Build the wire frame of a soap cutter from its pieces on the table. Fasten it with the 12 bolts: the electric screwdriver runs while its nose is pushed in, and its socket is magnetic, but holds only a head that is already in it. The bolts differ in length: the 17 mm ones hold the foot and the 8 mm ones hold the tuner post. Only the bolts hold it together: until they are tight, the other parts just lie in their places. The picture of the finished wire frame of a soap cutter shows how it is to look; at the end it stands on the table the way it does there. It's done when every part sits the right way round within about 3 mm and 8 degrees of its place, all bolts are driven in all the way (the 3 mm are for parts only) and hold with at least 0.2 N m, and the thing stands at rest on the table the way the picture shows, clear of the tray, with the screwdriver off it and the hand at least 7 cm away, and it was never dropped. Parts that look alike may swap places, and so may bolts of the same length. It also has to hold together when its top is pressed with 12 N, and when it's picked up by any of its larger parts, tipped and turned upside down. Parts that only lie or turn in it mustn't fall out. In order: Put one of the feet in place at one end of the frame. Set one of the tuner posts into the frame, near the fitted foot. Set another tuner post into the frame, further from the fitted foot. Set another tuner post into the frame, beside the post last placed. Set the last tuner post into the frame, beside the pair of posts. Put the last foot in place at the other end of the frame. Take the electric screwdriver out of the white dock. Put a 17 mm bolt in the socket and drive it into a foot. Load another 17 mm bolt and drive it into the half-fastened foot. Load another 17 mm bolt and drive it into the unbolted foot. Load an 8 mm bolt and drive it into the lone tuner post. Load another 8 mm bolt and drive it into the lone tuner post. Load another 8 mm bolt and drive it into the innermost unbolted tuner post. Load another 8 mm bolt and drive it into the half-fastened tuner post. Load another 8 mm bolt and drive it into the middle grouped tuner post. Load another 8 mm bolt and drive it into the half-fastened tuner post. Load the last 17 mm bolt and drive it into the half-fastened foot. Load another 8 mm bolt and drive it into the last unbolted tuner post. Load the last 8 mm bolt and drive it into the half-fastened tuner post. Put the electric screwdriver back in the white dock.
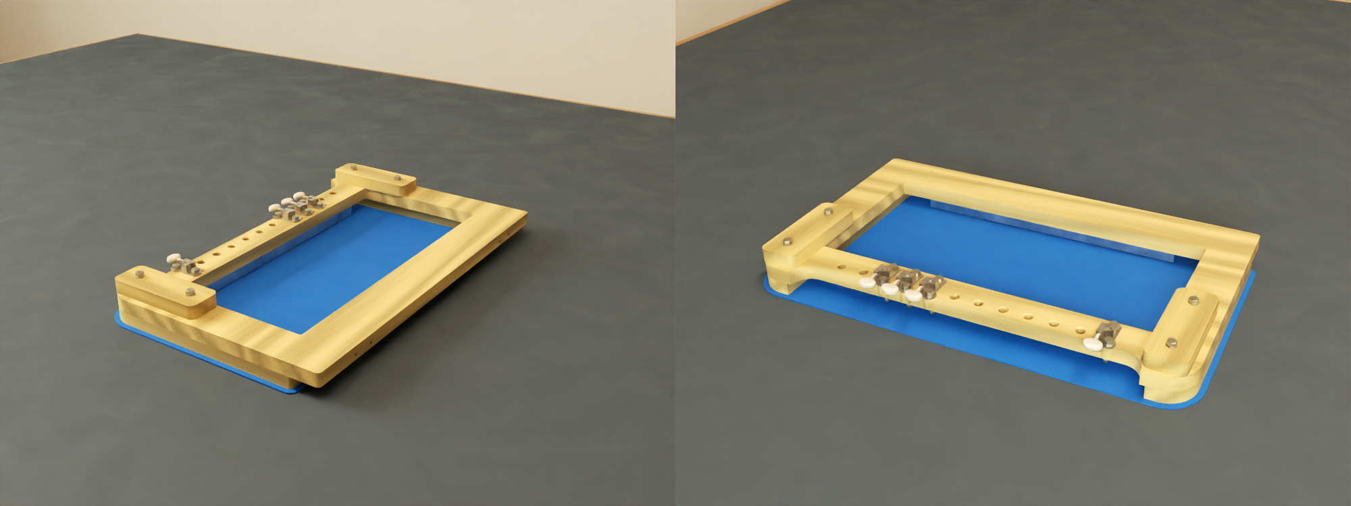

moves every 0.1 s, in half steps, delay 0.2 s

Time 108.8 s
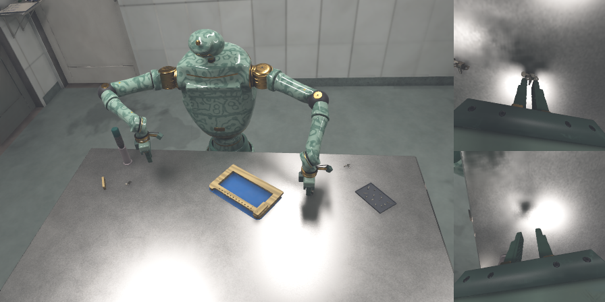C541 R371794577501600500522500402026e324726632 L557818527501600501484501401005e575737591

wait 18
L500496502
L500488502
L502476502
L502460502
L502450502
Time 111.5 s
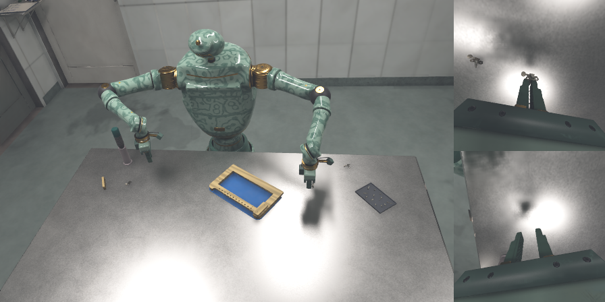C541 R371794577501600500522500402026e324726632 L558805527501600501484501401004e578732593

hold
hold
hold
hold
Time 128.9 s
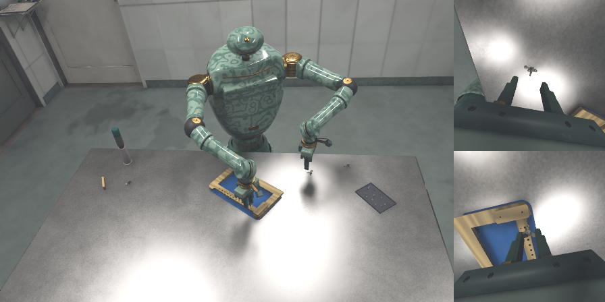C541 R490806505500600500434500424024e439732553 L562805560501600501459501409046e611735610

hold
hold
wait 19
R502502502500500502500
R503506505501500504500
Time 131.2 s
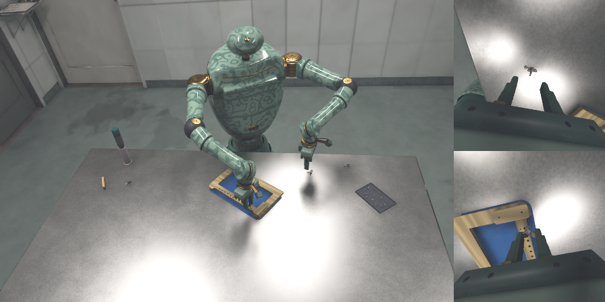C541 R490807505500600500435500424024e438732553 L562805560501600501459501409046e611735610

R503506505501500504500
R502502502501498504500
hold
hold
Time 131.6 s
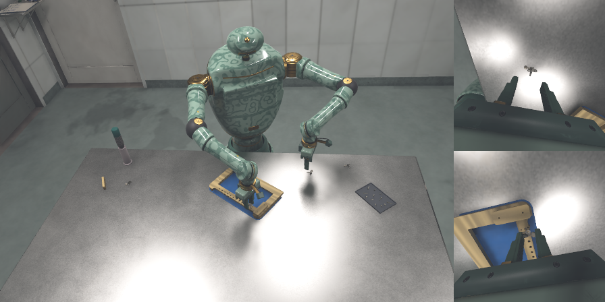C541 R490808505498600501435499424024e440733553 L562805560501600501459501409046e611735610

R500500502
R499502504
R499502504
R498502502
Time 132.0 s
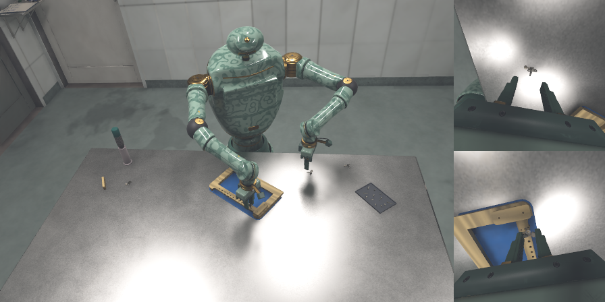C541 R490808506497600501435499424024e441733553 L562805560501600501459501409046e611735610

R498502500
R498502500
R498502500
R500502498
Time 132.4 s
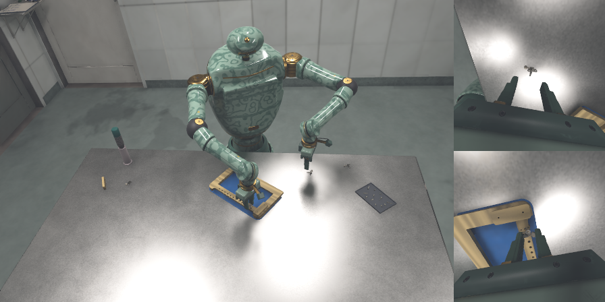C541 R490809506497600501435499424024e441733553 L562805560501600501459501409046e611735610

hold
R502500500
R502502502
hold
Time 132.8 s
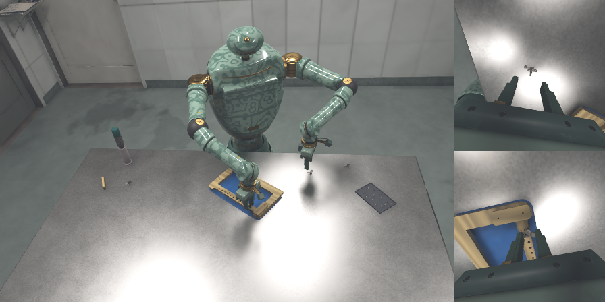C541 R490809506497600501435499424024e442734553 L562805560501600501459501409046e611735610

R497500504
hold
R498500500
R498502500
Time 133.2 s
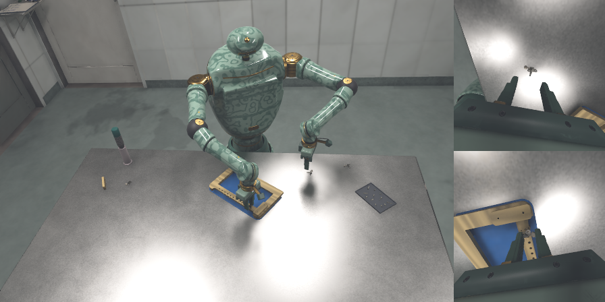C541 R490810506497600501435499424024e441734553 L562805560501600501459501409046e611735610

R498502500
R500502498
hold
R502500500
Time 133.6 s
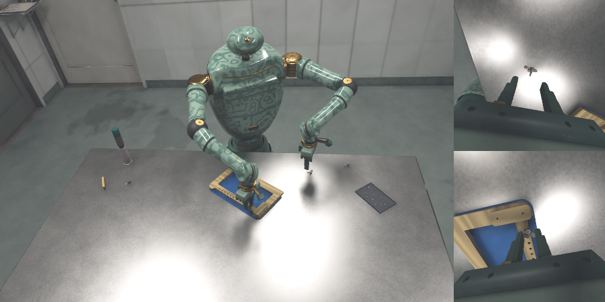C541 R490810506497600501435499424024e441734553 L562805560501600501459501409046e611735610

R502500502
R500500502
R498500502
hold
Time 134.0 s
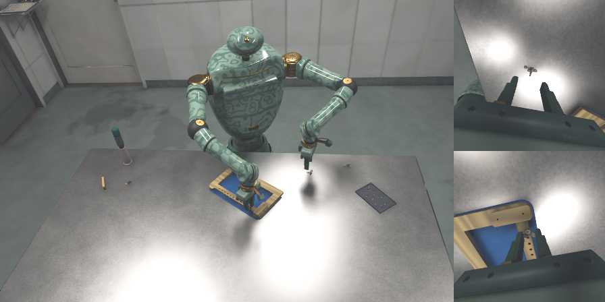C541 R490810506497600501435499424024e442734553 L562805560501600501459501409046e611735610

R498502502
hold
R498502500
hold
R500502500
hold
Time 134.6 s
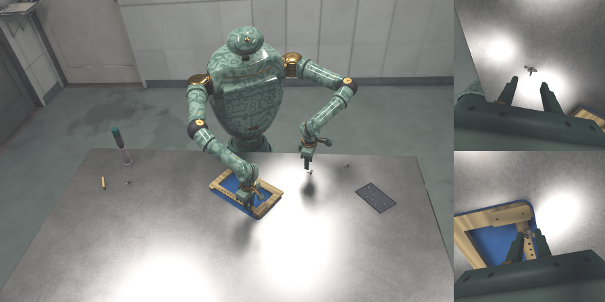C541 R490811506497600501435499424024e441735553 L562805560501600501459501409046e611735610

R502500502
hold
R500502502
R498502502
